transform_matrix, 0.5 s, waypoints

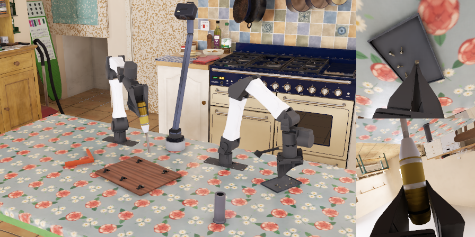R 330 36 1041, 55 76 -35, -79 61 8, 36. L 134 574 796, -5 8 -100, -90 -44 1, 1. Camera 1764 1012 1600, -83 -47 -32, -49 87 -1
right matrix: -0.277 -0.791 0.546 0.330 -0.231 0.606 0.761 0.036 -0.933 0.085 -0.350 1.041; gripper: 0.036
left matrix: 0.434 -0.900 -0.048 0.134 -0.896 -0.436 0.080 0.574 -0.093 0.008 -0.996 0.796; gripper: 0.001

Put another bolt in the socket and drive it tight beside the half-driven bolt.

right matrix: -0.277 -0.790 0.547 0.330 -0.231 0.607 0.760 0.036 -0.933 0.085 -0.351 1.041; gripper: 0.026
left matrix: 0.340 -0.936 0.095 0.214 -0.940 -0.339 0.022 0.546 0.011 -0.097 -0.995 0.826; gripper: 0.000
